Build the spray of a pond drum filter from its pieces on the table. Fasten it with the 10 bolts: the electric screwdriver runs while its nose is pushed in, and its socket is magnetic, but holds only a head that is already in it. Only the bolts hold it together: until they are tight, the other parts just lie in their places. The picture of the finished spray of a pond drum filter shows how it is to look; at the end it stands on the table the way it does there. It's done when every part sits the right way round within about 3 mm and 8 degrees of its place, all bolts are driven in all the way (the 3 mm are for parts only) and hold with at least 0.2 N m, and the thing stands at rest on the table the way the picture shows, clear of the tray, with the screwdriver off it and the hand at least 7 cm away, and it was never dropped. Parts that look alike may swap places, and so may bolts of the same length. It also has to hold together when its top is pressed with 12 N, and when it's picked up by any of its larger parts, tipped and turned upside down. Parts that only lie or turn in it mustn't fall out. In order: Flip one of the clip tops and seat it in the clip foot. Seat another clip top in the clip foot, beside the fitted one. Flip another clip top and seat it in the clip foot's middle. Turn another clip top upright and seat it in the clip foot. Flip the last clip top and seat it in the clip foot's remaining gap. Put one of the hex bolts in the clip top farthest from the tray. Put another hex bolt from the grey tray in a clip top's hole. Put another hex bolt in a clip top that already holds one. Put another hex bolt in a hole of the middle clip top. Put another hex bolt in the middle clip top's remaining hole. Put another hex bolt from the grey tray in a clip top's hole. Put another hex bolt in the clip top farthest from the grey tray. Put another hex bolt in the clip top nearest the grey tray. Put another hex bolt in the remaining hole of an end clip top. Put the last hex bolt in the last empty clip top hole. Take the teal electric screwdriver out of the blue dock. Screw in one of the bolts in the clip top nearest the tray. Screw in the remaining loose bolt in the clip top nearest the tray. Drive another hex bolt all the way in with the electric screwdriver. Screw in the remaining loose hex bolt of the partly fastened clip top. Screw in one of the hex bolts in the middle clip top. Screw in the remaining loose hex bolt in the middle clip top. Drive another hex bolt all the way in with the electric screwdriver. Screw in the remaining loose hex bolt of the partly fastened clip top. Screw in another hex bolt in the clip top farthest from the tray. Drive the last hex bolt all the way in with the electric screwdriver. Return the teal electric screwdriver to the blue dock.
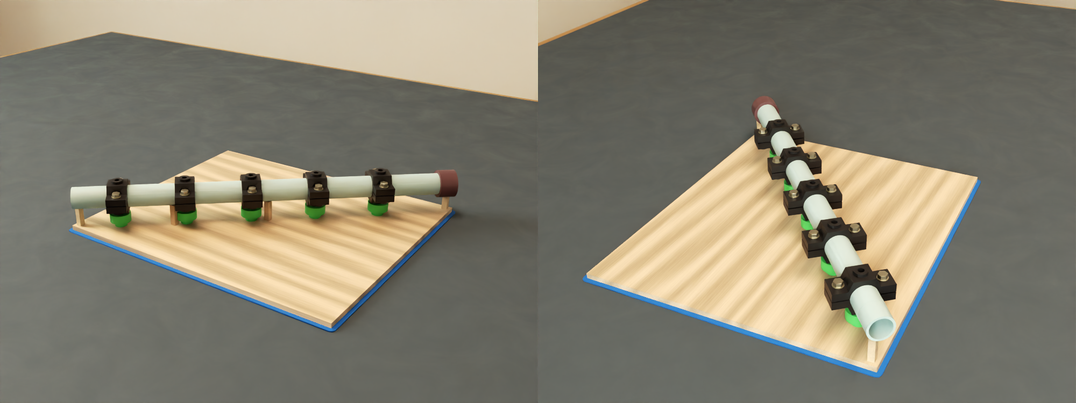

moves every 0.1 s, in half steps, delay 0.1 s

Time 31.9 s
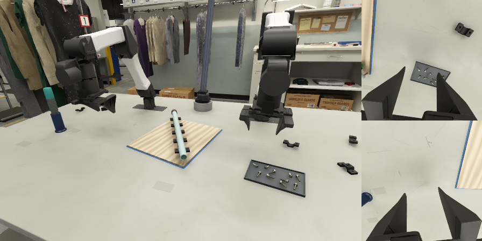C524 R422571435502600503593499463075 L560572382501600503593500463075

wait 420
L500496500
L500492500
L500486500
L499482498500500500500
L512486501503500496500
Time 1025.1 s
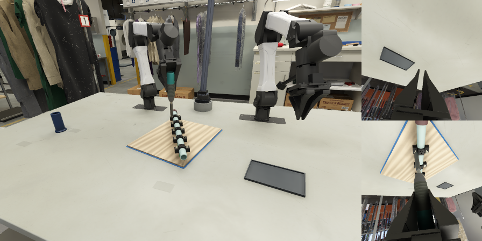C524 R491552444522576439595496530030 L592568389501592462600498498012

hold
hold
hold
hold
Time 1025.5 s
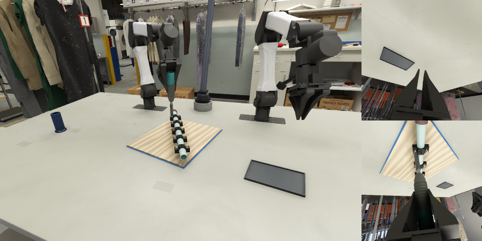C524 R491553444522576439595496530030 L592568389501592462600498498012

hold
hold
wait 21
R507478490488500493500
R506476495482502491500
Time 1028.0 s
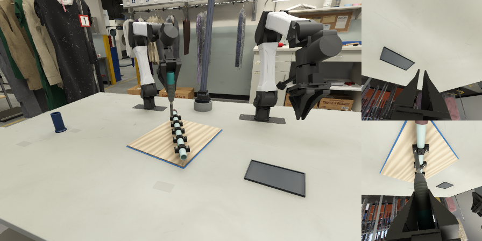C524 R491552444522576439595496530030 L592568390501592462600498498012

R503476496478502491500
R504476498478502491500
R504476498478502491500
R505476497478500491500
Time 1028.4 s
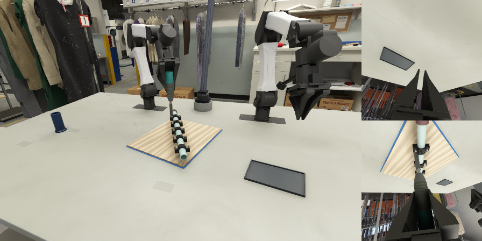C524 R490552446523571434595496529030 L592568389501592462600498498012

R505476497480500490500
R505478496482500491500
R506478493485500492500
hold
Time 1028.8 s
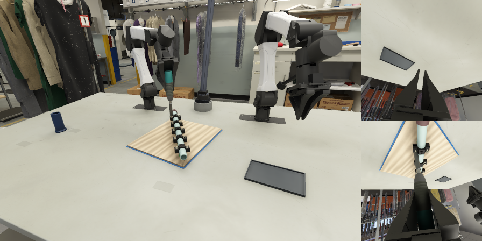C524 R489552448525566429595496530030 L592568389501592462600498498012

R508478489
hold
hold
hold
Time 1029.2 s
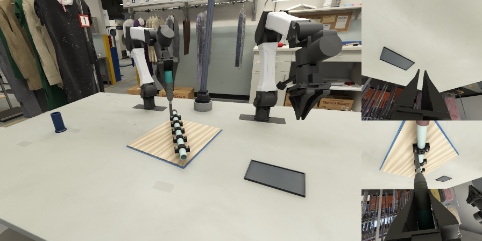C524 R489552448525566429595496530030 L592568390501592462600498498012

hold
hold
hold
hold
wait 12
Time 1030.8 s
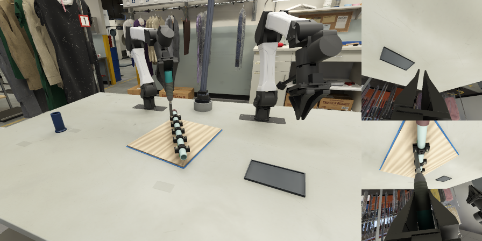C524 R489552448525566429595496530030 L592568390501592462600498498012

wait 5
R507476488
R509472487
R511470486
R509468487
R511468490
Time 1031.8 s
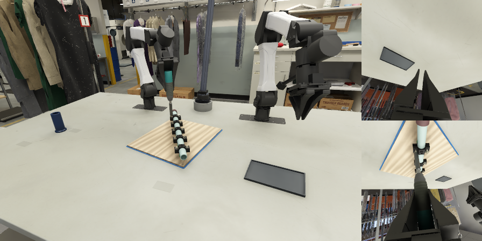C524 R489552448525566429595496530030 L592568390501592462600498498012

R507472492
R506474493
R507474490
hold
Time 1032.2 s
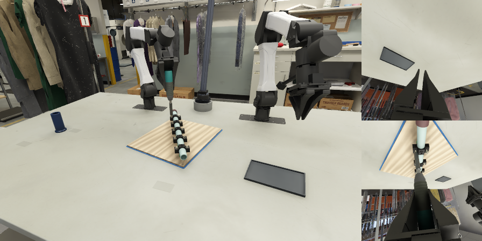C524 R489552449525566429595496530030 L592568389501592462600498498012

R509478487
hold
R509478487
hold
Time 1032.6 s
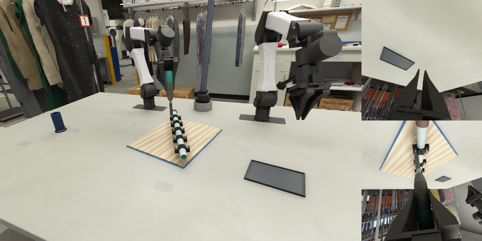C524 R490552449525566429595496530030 L592568390501592462600498498012

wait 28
R509472487
R509470487
R509468487
R509468487
